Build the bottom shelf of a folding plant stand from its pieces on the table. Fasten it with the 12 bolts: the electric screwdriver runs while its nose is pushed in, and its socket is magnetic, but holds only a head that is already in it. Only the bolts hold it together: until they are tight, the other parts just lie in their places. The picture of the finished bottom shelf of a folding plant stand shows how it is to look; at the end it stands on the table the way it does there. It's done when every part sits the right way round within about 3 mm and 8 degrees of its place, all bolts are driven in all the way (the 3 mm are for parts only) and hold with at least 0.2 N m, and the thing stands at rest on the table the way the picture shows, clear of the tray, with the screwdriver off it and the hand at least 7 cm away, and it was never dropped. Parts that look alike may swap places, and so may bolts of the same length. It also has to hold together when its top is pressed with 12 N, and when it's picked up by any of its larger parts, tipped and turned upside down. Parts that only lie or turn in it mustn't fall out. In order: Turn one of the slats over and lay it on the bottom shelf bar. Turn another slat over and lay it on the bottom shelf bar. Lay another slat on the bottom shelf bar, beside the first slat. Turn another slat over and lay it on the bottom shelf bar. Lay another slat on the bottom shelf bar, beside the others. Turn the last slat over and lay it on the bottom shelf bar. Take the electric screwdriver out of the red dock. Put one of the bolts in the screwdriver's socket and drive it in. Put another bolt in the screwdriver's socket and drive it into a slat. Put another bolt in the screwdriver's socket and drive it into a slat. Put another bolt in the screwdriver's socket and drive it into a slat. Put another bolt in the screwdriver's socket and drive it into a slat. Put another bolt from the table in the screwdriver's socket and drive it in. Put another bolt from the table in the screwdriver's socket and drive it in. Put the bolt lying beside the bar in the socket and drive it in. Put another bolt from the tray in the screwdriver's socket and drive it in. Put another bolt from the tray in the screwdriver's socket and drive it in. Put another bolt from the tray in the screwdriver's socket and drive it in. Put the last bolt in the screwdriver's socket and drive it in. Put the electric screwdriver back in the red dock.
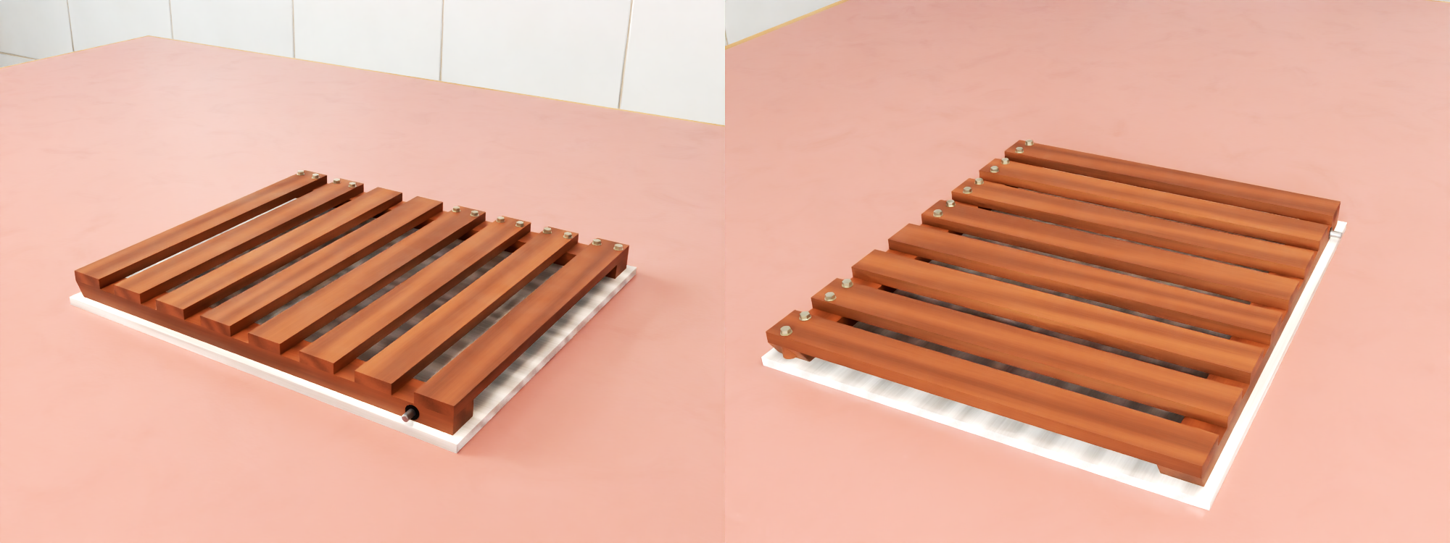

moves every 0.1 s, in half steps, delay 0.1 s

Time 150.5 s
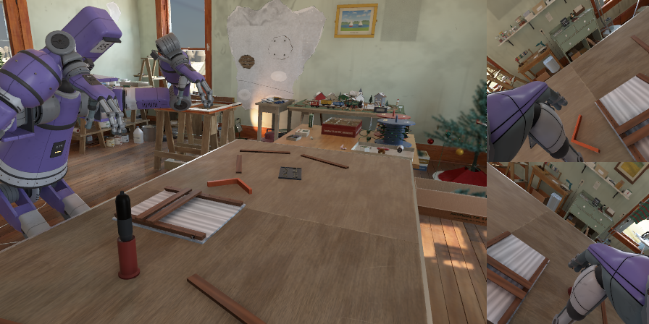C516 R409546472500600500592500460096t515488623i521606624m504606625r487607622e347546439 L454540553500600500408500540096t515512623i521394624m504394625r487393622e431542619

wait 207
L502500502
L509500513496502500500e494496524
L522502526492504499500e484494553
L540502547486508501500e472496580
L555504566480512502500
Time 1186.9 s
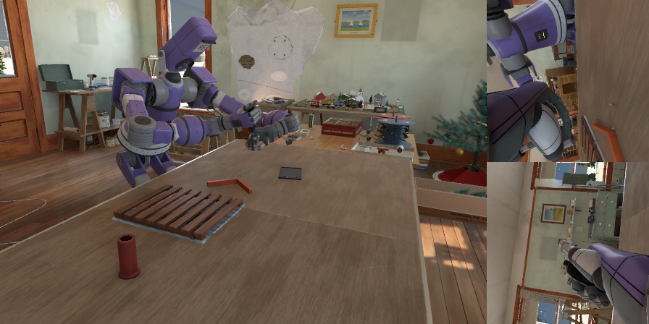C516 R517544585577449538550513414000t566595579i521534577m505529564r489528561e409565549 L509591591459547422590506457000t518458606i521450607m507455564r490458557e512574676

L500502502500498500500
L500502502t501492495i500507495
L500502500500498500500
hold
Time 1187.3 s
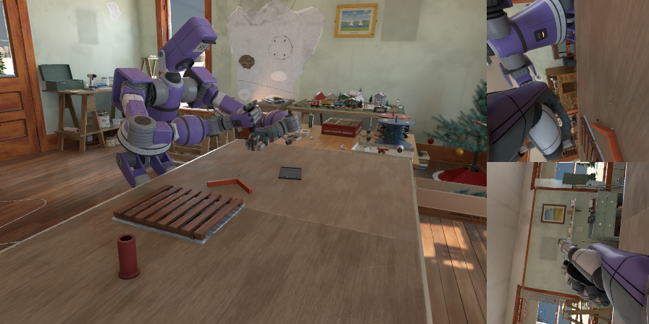C516 R517544585577449538550513414000t566595579i521534577m505529564r489528561e409566549 L509592591460547421591506458000t517458606i519450608m507456566r490458558e512574677

hold
hold
hold
Lt501491495
hold
Lt501492495
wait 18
R500490498
R499478492
R497460486e495472488
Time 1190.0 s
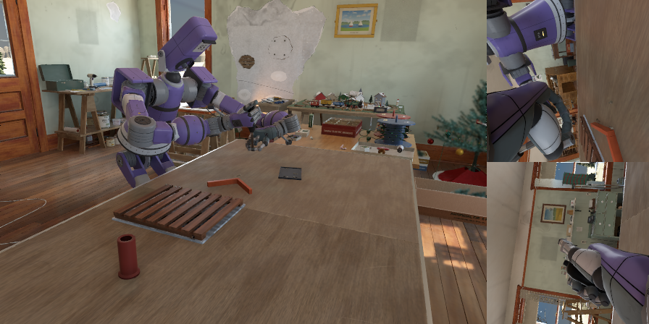C516 R517543585577449538550513414000t566595579i521534577m505529564r489528561e409565549 L509592591461547421591506458000t518457606i521450608m507456566r490458558e512574677

R497444482
R497446486
R497460490
R498480496
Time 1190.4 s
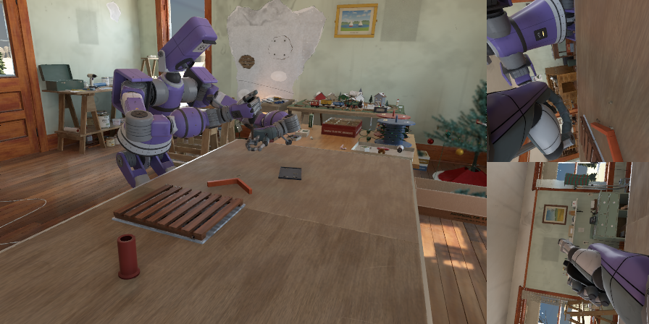C516 R517533582577449538550512414000t566595579i521534577m505529564r489528561e408559546 L509592591461547421591506458000t518457606i521450608m507456566r490458558e512574677

R500490498
hold
hold
hold
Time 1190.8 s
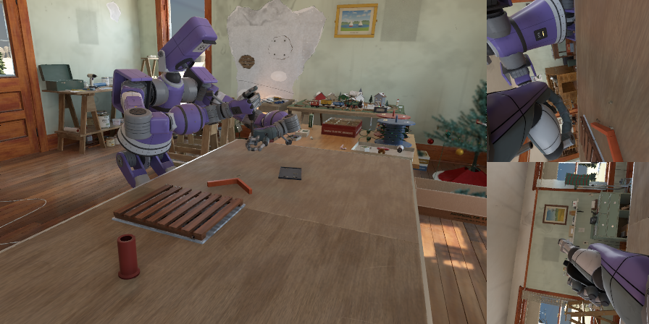C516 R517531581577449538550513414000t566595579i521534577m505529564r489528561e408558546 L509592591461547421591506458000t518457606i521450608m507456566r490458558e512574677

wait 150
R503500490498500500500
R506500476494502500500e492490495
R512502449486504499500
R516502423478504498500
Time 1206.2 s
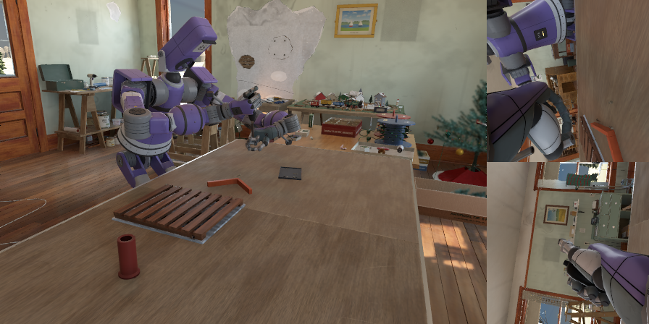C516 R517531580577449538550511414000t566595579i521534577m505529564r489528561e407557545 L509592591461547421591506458000t518457606i521450608m507456566r490458558e512574677

R517506407474506498500
R517504405474506498500e484494495
R516504423478504498500
R510502453484504501500
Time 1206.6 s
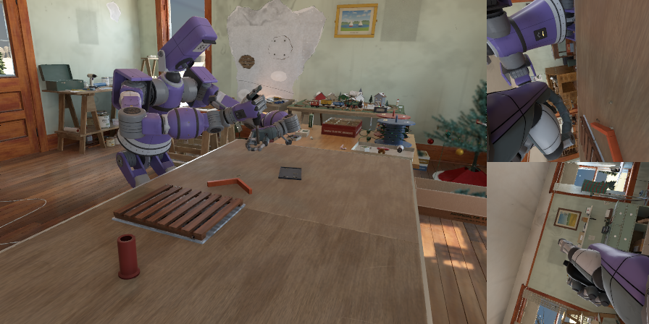C516 R521532561578455544547494412000t566595579i521534577m505529564r489528561e403556544 L509592591461547421591506458000t518457606i521450608m507456566r490458558e512574677

R506504476
R501498490498502500500
hold
hold
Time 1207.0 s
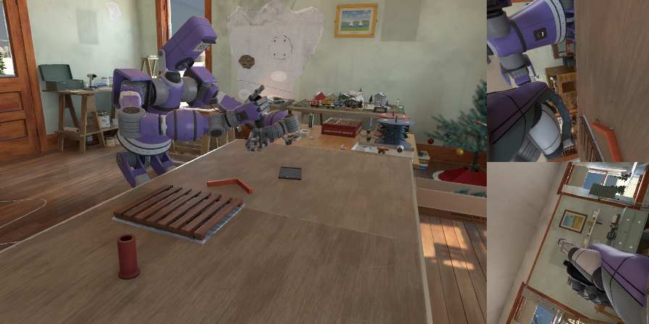C516 R523533554578458546545488412000t566595579i521534577m505529564r489528561e403556544 L509592591461547421591506458000t518457606i521450608m507456566r490458558e512574677

hold
hold
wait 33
B499497503
B498493506
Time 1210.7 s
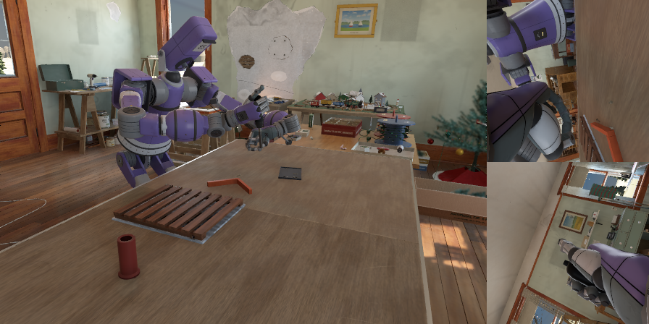C516 R523533554578458546545488411000t566595579i521534577m505529564r489528561e403556544 L509592591461547421591506458000t518457606i521450608m507456566r490458558e512574677

B497489509
B496486511
B494482514
B494479517
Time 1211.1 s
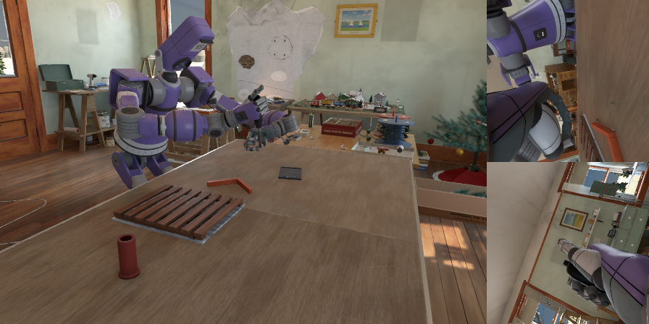C516 R522533555577458548547488413000t566595579i521534577m505529564r489528561e402556542 L507592591463547420592506461000t518457606i521450608m507456566r490458558e508574677

B493476520
L498500500 B492473522
B491471523
B491469526
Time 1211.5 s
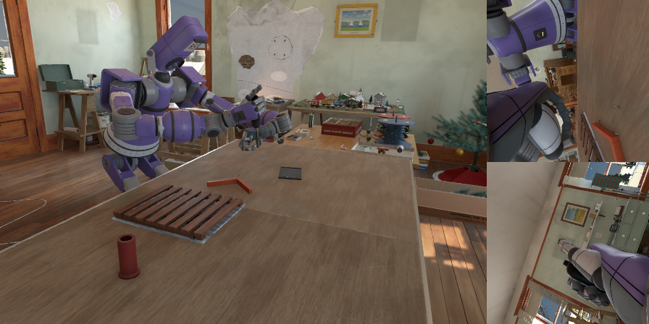C516 R519533556574458552553488416000t566595579i521534577m505529564r489528561e401557536 L502592592468547418594506467000t518457606i521450608m507456566r490458558e498574678

B491466528
B490464529
L500500498500500498500 B490463530
B489462531
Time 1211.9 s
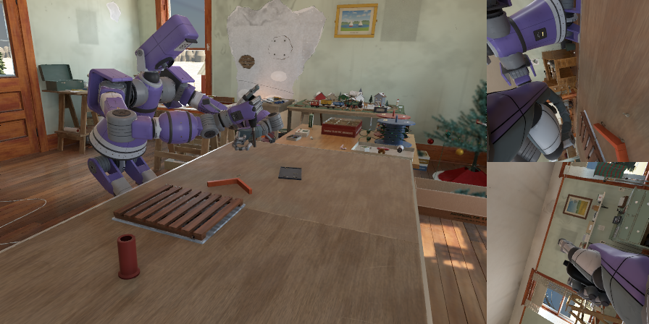C516 R515533558569458558560488421000t566595579i521534577m505529564r489528561e399557529 L496592592475547416597506475000t518457606i521450608m507456566r490458558e485574677

B489462531
B489461532
B489460532
L500500500 B489460532
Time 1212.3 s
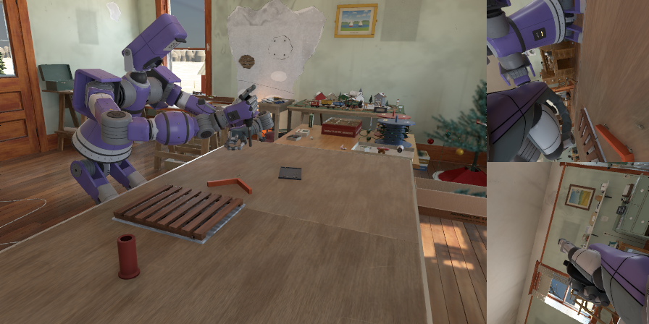C516 R511533560564458564566488426000t566595579i521534577m505529564r489528561e398557520 L489592592482548414598505483000t518457606i521450608m507456566r490458558e470574676

B489460532
B490462531
B490463530
B490465529
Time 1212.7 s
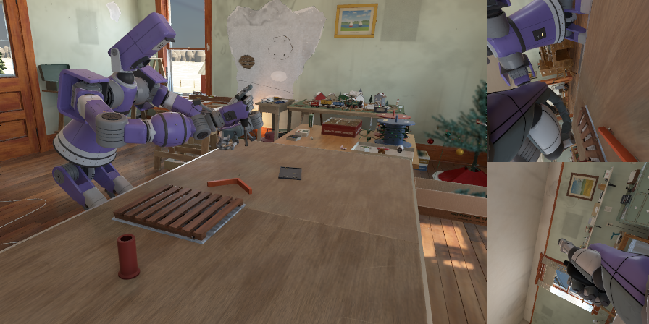C516 R506533561557458570573488433000t566595579i521534577m505529564r489528561e398557510 L481592591492548412600505493000t518457606i521450608m507456566r490458558e454574672

B490467528
B491469526
B492471523
B493474521
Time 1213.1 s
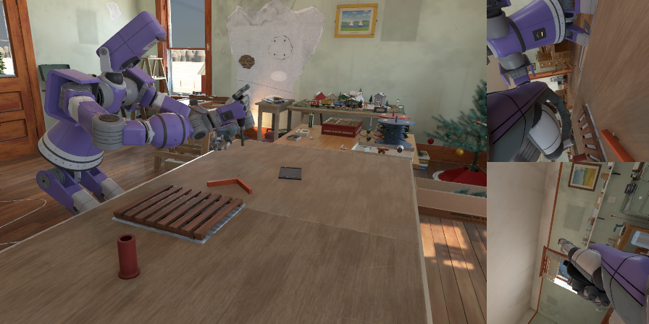C516 R503533562551458575579488439000t566595579i521534577m505529564r489528561e399557502 L475592589499548412600505502000t518457606i521450608m507456566r490458558e441574669

B493476519
B494479517
B495483514
B496487511
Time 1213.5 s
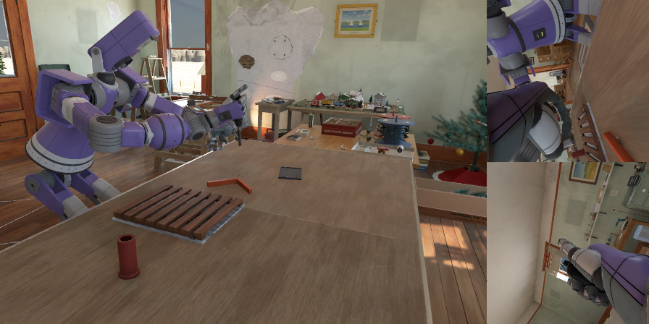C516 R500533562547458578582488444000t566595579i521534577m505529564r489528561e400557496 L471592588504548412600505507000t518457606i521450608m507456566r490458558e432574665

B497490508
B498493506
hold
hold
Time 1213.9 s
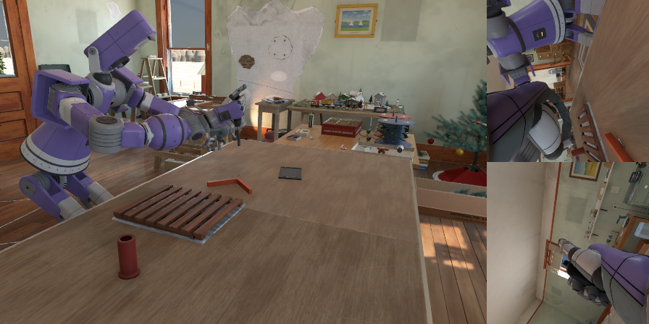C516 R499533562545458579583488446000t566595579i521534577m505529564r489528561e400556494 L469592587506548412599505509000t518457606i521450608m507456566r490458558e428574663

hold
hold
hold
hold
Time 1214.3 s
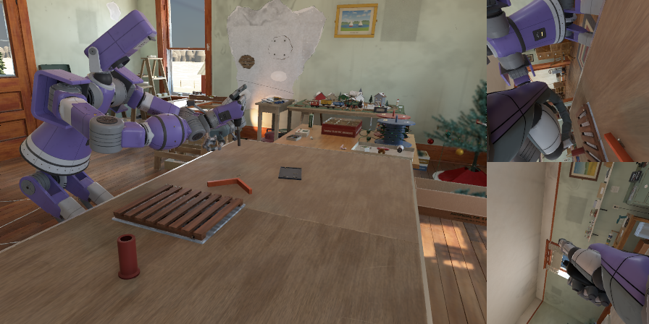C516 R499533562545458579583488446000t566595579i521534577m505529564r489528561e400556494 L469592588506548412599506509000t518457606i521450608m507456566r490458558e428574663

hold
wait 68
L502502500502494504500t501495496i500505496m500500502r500500502
L506502502503488508500t500501498i499499498m499500505r500501505
L510504503505480512500t500506500i499494500m499500506r500502507
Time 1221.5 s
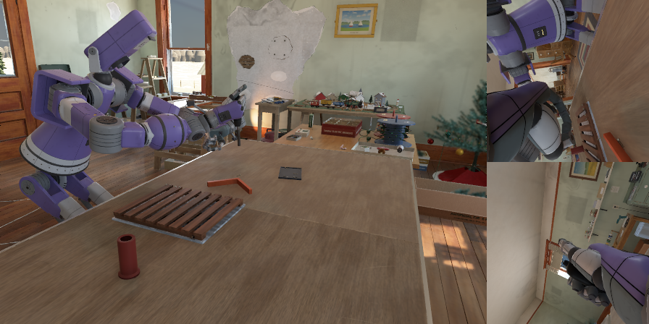C516 R499533562545458579583488446000t566595579i521534577m505529564r489528561e400556494 L469592588506548413599507511000t518457606i521450608m507456566r490458559e428574664

L512506503507474517500i499492501m500500506r500501505
L514508503509470519500t500505501i499494502m500500504r500500503
L514506503509470519500i499497501r500500501
L514506501509468519500
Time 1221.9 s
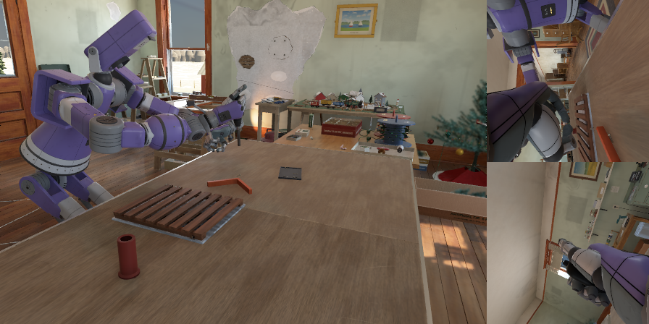C516 R499533562545458579583488446000t566595579i521534577m505529564r489528561e400556494 L472594588516554417594517529000t518463606i520443608m506456573r490460565e426576667

L514506501509468519500
L514504501509470519500
L516506503509468519500e490498523
L516506503507468519500
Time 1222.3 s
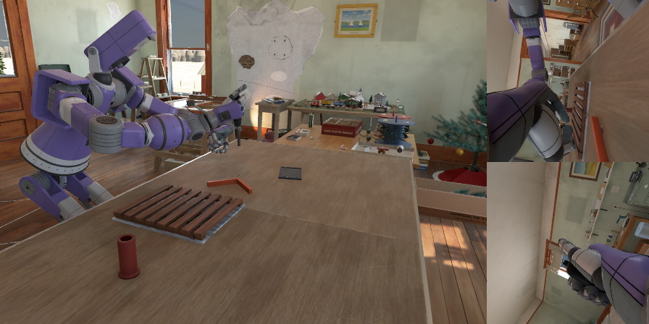C516 R499533562545458579583488446000t566595579i521534577m505529564r489528561e400556494 L476595589527563427580528554000t518464606i519442608m506456574r490460566e423577671

L516506503509468519500
L514506501509470519500
L516508501509470519500
L516508501509470519500
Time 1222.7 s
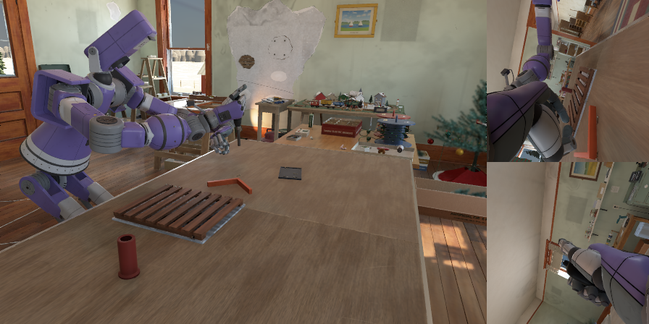C516 R499533562545458579583488446000t566595579i521534577m505529564r489528561e400556494 L480597590533572439560534572000t518464606i519442608m506456574r490460566e422577675

L516504501507470519500
L516504501507468519500
L518508503509468519500
L518506501509470519500e505482510
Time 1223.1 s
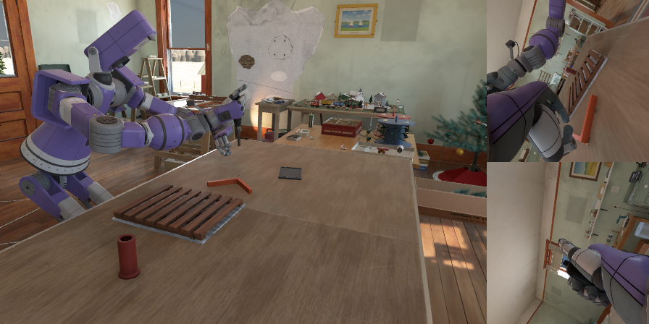C516 R499533562545458579583488446000t566595579i521534577m505529564r489528561e400556494 L483599590535579450540536584000t518464606i519442608m506456574r490460566e421575677

L518506499509468519500
L516506499509468519500
L516506499508470521500
L518506501508470521500
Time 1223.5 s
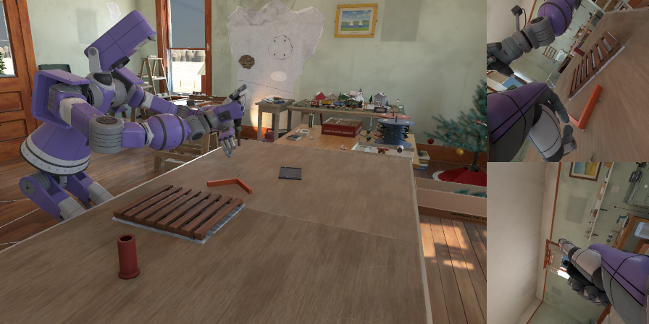C516 R499533562545458579583488446000t566595579i521534577m505529564r489528561e400557494 L487601591532588465510534594000t518464606i519442608m506456574r490460566e422572679

L518506499509468519500
L518506499509468519500
L518506499509468519500
L518506501509470519500
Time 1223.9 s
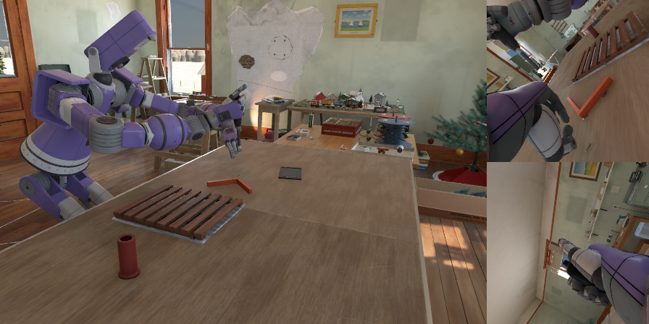C516 R499533562545458579583488446000t566595579i521534577m505529564r489528561e400557494 L491602591526593476487528595000t518464606i519442608m506456574r490460566e425568677

L520504502509468519500
L520506502509468519500
L518506501509470519500
L520508504509470519500
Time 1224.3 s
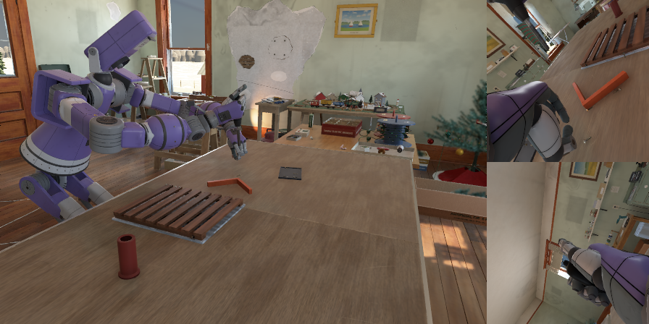C516 R499533562545458579583488446000t566595579i521534577m505529564r489528561e400557494 L495604592515598488459517590000t518464606i519442608m506456574r490460566e428566674

L518512501509470519500e516482475
L516526503509474517500
L512540503507480511500
L506544502504488506500
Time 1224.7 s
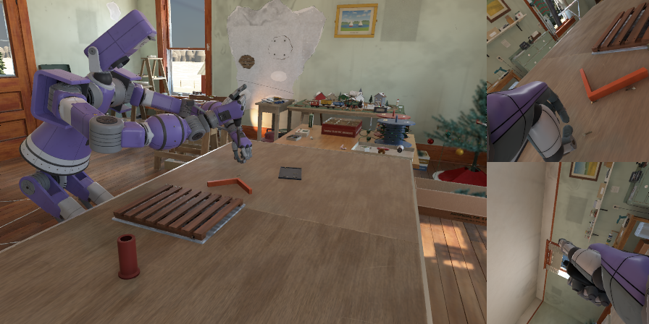C516 R499533562545458579583488446000t566595579i521534577m505529564r489528561e400556494 L498607593505600495442507581000t518464606i519442608m506456574r490460566e431563669

L500536500
L498522500
hold
hold
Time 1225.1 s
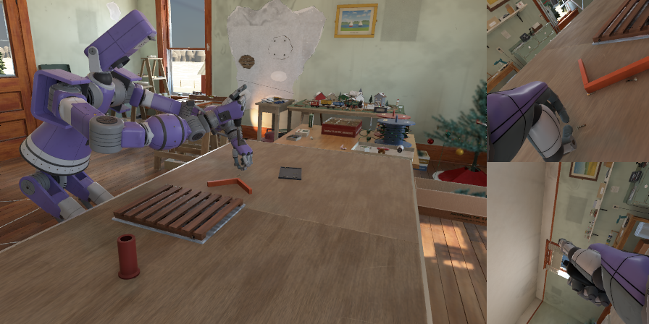C516 R499533562545458579583488446000t566595579i521534577m505529564r489528561e400556494 L498615593502600497437504578000t518464606i519442608m506456574r490460566e431566666

L500500500
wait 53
L496506498500504500500
L491514491500510500500
L487520487500514500500
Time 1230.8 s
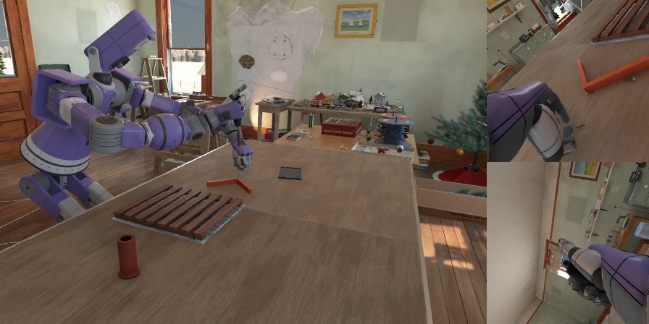C516 R499533562545458579583488446000t566595579i521534577m505529564r489528561e400556494 L498615593502600497438504579000t518464606i519442608m506456574r490460566e431566666

L485524487500514500500
L489522491500510500500
L494516496
L500512498500502500500
